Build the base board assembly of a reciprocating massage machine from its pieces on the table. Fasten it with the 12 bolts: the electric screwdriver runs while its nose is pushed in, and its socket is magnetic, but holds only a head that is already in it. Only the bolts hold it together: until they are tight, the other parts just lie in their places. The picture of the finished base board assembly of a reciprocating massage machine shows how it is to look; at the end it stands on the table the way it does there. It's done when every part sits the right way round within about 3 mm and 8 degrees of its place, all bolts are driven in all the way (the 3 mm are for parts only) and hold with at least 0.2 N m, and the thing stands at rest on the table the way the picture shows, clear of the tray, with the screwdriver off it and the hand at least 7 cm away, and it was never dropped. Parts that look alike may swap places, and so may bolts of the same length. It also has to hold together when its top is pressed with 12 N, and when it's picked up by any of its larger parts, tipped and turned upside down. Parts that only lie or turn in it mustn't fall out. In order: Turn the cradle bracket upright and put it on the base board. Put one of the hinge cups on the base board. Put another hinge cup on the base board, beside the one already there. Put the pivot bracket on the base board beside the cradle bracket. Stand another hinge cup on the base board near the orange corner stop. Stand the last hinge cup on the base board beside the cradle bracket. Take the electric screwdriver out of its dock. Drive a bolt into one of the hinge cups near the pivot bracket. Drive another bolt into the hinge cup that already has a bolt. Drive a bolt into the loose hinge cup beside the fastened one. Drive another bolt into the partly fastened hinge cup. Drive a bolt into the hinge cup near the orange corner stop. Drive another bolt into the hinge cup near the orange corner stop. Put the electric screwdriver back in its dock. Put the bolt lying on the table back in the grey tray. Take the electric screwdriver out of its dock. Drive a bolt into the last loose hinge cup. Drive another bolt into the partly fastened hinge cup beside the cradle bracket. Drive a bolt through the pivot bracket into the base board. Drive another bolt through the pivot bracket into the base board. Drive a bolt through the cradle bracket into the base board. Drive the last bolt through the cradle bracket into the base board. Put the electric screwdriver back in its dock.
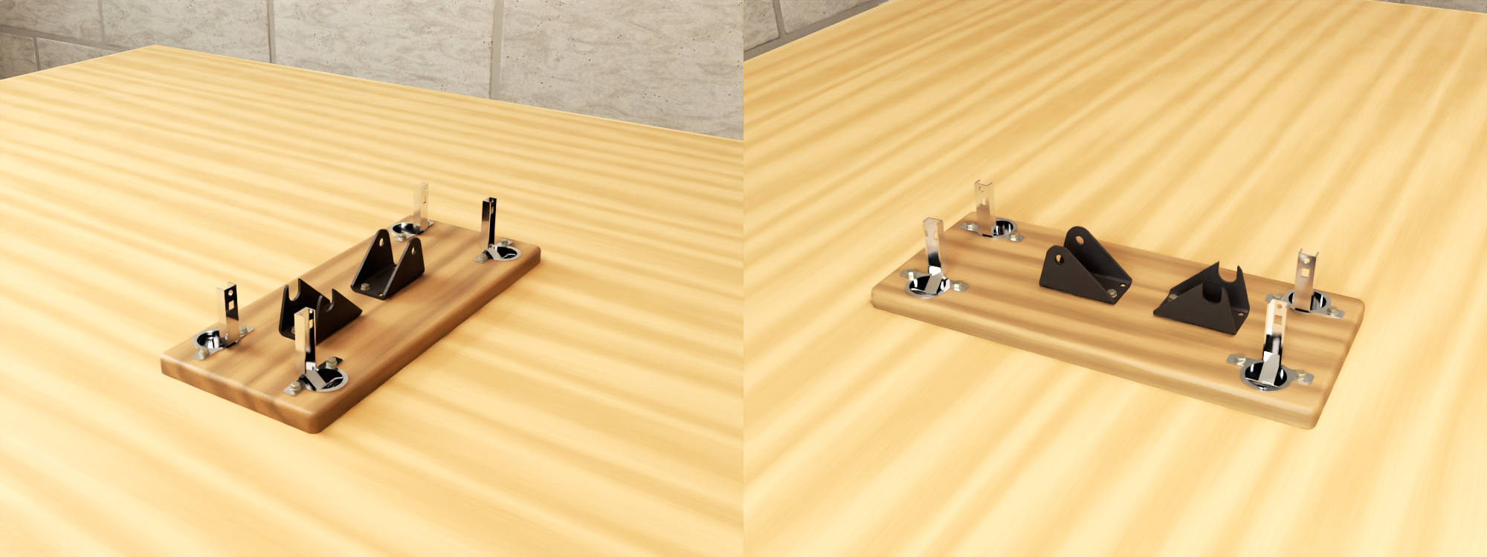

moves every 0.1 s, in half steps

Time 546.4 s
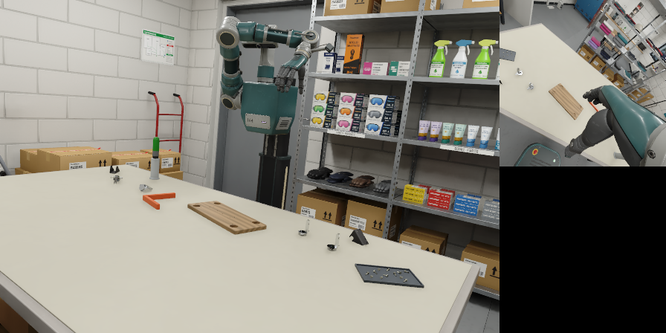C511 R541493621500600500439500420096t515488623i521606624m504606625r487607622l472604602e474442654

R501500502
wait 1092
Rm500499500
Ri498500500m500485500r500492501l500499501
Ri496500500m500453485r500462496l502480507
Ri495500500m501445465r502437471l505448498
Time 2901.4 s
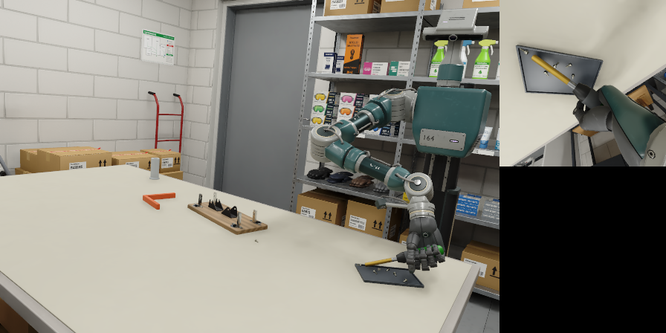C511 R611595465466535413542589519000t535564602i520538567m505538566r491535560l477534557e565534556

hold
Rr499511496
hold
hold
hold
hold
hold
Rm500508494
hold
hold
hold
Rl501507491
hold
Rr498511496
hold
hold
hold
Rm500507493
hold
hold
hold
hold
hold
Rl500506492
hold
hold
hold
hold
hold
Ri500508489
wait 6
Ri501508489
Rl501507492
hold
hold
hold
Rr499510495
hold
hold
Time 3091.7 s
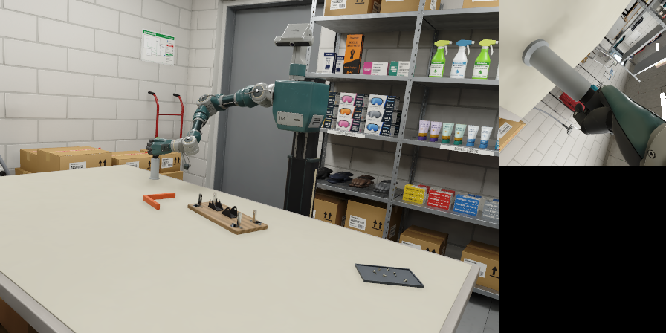C511 R386576710433507573428514432000t533558608i520538572m505539573r490535570l477534569e447518756

Rt502504495i501505492m500500494r501501491l501502488
Rt500506494i501505491m500500493r501502490l500505488
Rt500503498i501506491m500501492r501502489l501504487
Rt499503498i501506490m500501491r500503488l500507485
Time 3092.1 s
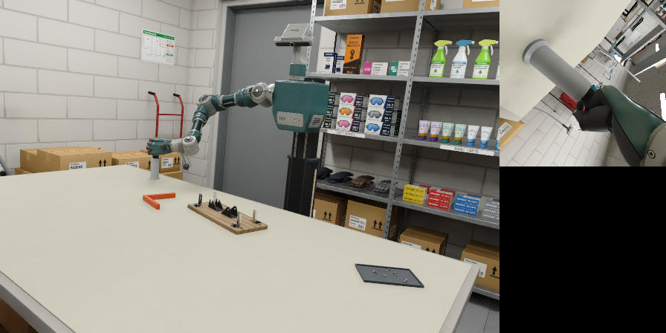C511 R386576710432507573428514432000t535563603i520538571m505539572r491534569l478534567e447518756

Ri501507490m500501491r500504487l501506485
Rt500503498i501507489m500502490r500504487l501507484
Ri500508489m500502488r500505486
Ri500508488r500506485l501507483
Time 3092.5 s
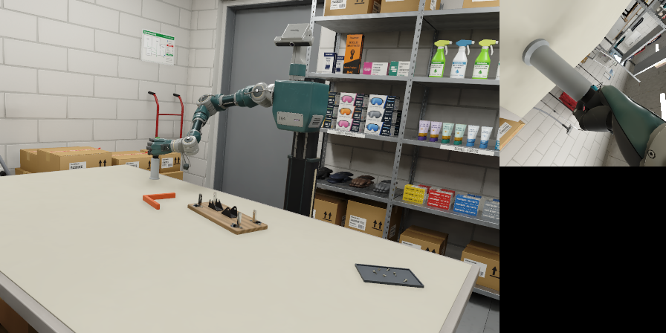C511 R386576710432506573428514432000t535563603i520538570m505538571r491534568l478533566e447518756

Rm500503488
Rm500504487r500506484l501507483
Ri501509488l501507483
Rm500505486l501507482
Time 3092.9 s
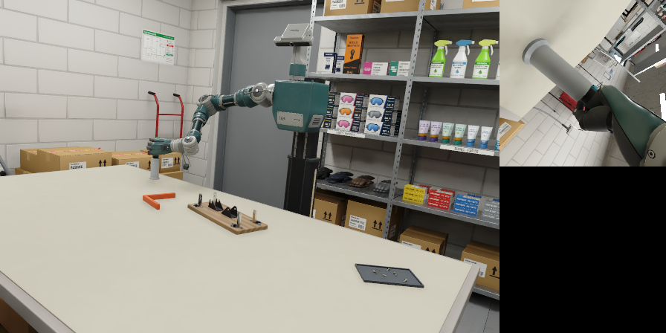C511 R385576710432506573428514432000t535563603i520538569m505538570r491534567l478532565e447518756

hold
Ri501509488r499507484
Rm500505486r499507484l501508482
Rr499507483l501508481
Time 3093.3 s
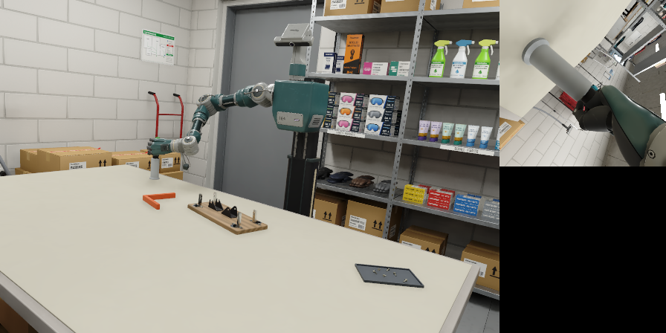C511 R385575710432506574428514432000t535563603i520537569m506537569r491533566l479531564e447518756

hold
Rl501509481
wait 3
Ri500509488
Rl501510481
hold
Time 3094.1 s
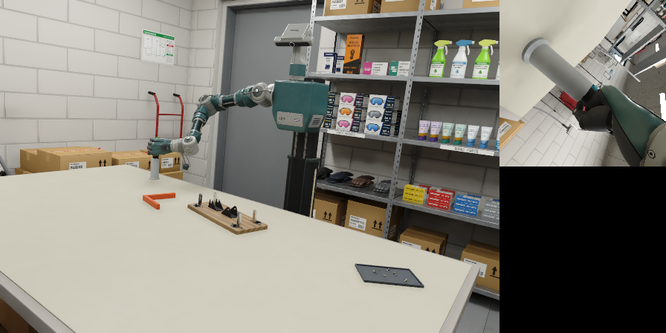C511 R385575710433506574428514432000t535563603i520537568m506536568r491532565l479530564e447518756

hold
Rm499507488
Ri500509489
Rl501510482
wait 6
Rr499508483
Rm499507489l500509482
hold
hold
hold
Rr499508484l500509483
hold
hold
hold
hold
hold
Rm500507489
Ri501510489
Rl500509483
hold
hold
hold
hold
Rm499507489
hold
hold
hold
R505496496
R505494496
R503490497
R503484497
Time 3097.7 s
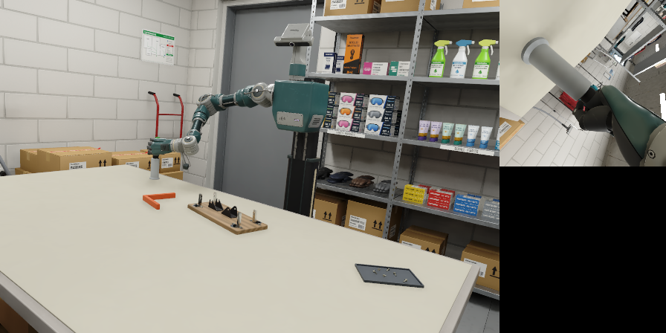C511 R385575710432506573428514432000t535563603i520537568m505536568r491531565l479530564e447518756

R504474498
R502462499r499509485l500509484
R501450502
R503440501
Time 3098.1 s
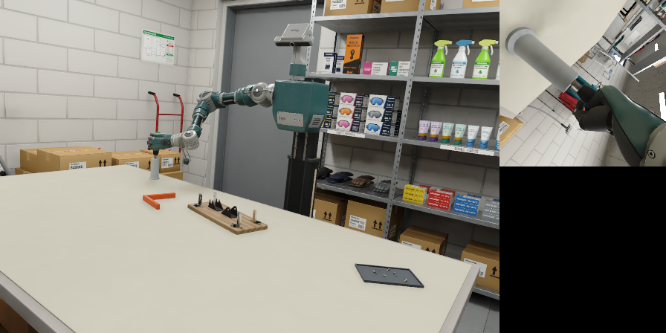C511 R385568710432507573428514432000t535563603i520537568m505536568r491532565l479530564e447512757

R502432499
R502430499
R503432501
R503440501i500510490
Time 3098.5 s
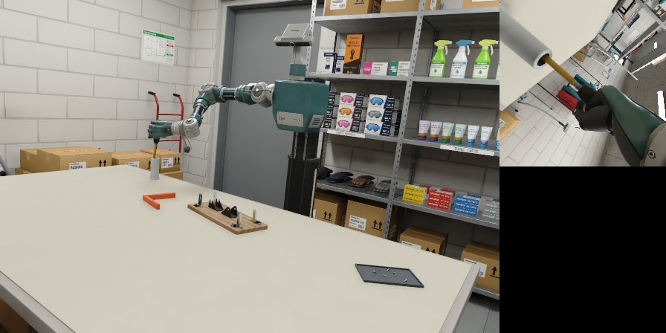C511 R385553710432507573428514432000t535563603i520537568m505536568r491532565l479530564e448503760

R503456501l499509484
R503474501
hold
hold
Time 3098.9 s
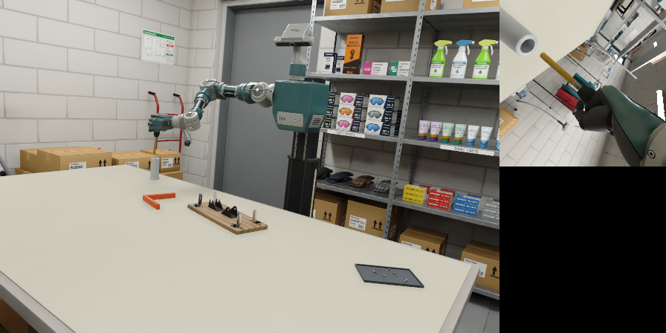C511 R385547710432507573428514432000t535564603i520537568m505536569r491532565l478530564e448498761

hold
hold
Rl500509483
Ri501509489
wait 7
R504496500499500498500
hold
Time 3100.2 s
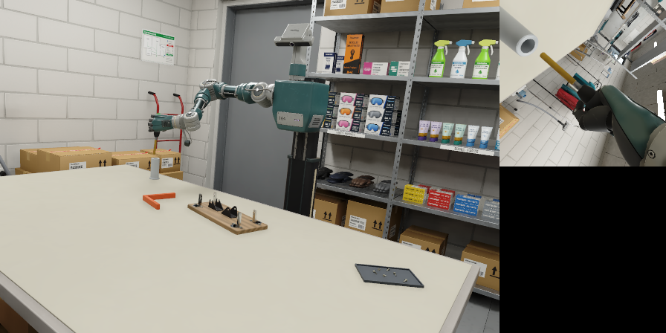C511 R385548710433507574428514432000t535563603i520537568m505536568r491532565l479530564e448498761

R502496499l500509483
R502498499
hold
hold
Rm500507490
hold
hold
hold
hold
hold
Rm499507489
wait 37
Rm499507488
hold
hold
hold
hold
hold
hold
hold
hold
hold
hold
hold
hold
Rl501509482
hold
hold
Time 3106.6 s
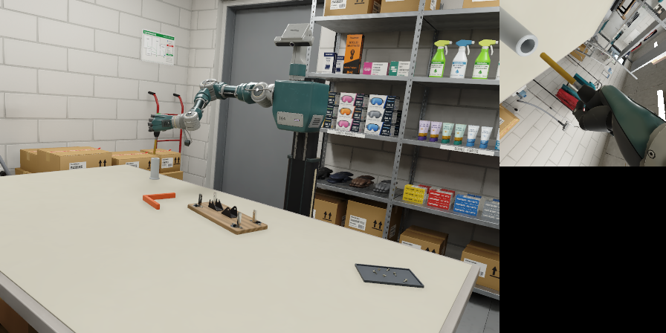C511 R385547710433507573428514432000t535564603i520537568m505536569r491532565l478530564e448498761

hold
hold
Rm500507489l500509483
hold
hold
hold
hold
hold
Rm499507489
hold
hold
hold
Rl499509483
hold
Ri500510490
Rl500509483
hold
hold
hold
hold
hold
hold
hold
Ri501509489
hold
hold
hold
hold
hold
hold
hold
hold
hold
hold
hold
hold
hold
hold
hold
hold
hold
Rl501510483
hold
hold
hold
hold
Rl500509483
hold
hold
hold
Rl500509484
hold
Rl499509484
hold
hold
Rl500509484
hold
hold
hold
hold
hold
hold
hold
hold
Rm500507489
hold
hold
hold
hold
hold
hold
hold
Rm499507489
hold
Rl500509483
hold
hold
hold
hold
Ri500510490
hold
hold
hold
hold
hold
hold
hold
Ri501509489
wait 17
Rr498508486
hold
R504492498
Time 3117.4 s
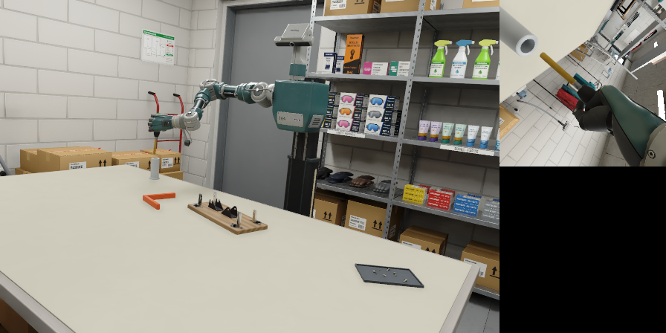C511 R385547710433507573428514432000t535564603i520537568m505536569r491532565l479530564e448498761

R505486496498498501500
R515482485500496500500i501510490
R530484468499496498500
R544490451499496498500
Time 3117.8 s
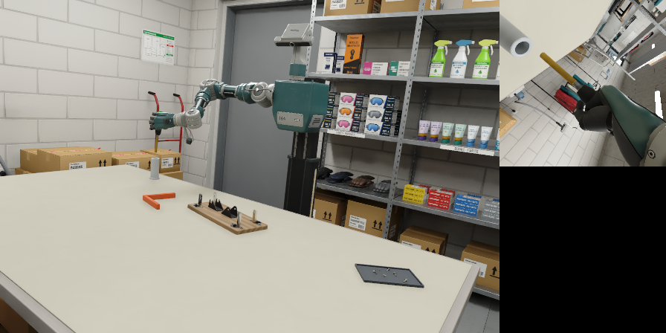C511 R388545706431507572429514431000t535564603i520537568m505536569r490532565l479530564e448499761

R554498438499494498500r499508485
R557502430500494500500
R559504429502496499500
R562506430502496499500
